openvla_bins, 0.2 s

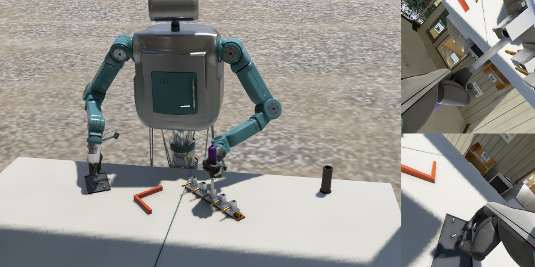R -440 182 2032, 2 90 43, -11 43 -89, 2, tips 17 35 106, 18 60 108, 6 44 74. L 78 148 1785, 46 38 -80, 89 -11 45, 0, tips 35 -64 103, 20 -37 68, 6 -37 67. Base. Camera 1841, -2 -90 -43

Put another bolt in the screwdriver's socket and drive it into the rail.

127 128 129 128 128 128 5 128 128 128 128 128 128 128 128 128 128 129 128 128 128 128 0 128 128 128 128 128 128 128 128 128 128 128 128
